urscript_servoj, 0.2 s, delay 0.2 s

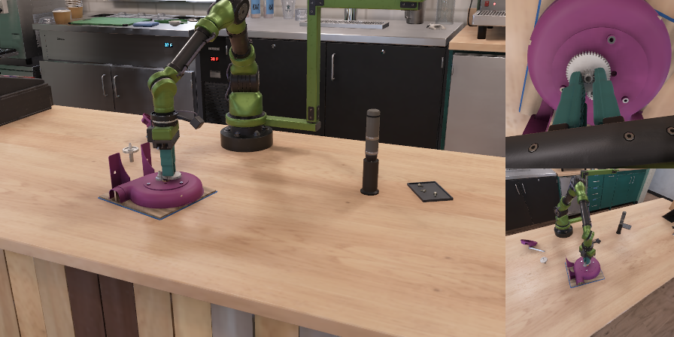R joints -22 36 -31 97 5 62 35, 448 -3 70, 1 0 -100, 94 35 1, 14. Camera 1647 825 614, -84 -41 -36, -43 90 -2
servoj([-0.3885, 0.6282, -0.5353, 1.6914, 0.0959, 1.0822, 0.6165])
rq_move(218)

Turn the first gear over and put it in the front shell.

rq_move(199)
